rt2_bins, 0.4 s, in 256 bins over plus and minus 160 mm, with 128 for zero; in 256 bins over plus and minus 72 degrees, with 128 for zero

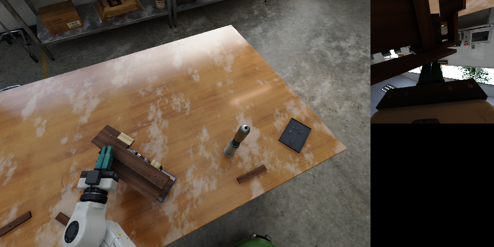R 771 325 180, 90 -42 -10, 42 91 -1, 6. Base. Head -24 62. Camera 501 169 717, 43 -19 -88, -41 -91 0

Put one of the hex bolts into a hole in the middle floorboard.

0 128 128 128 128 128 128 198 128 128 128 128 128
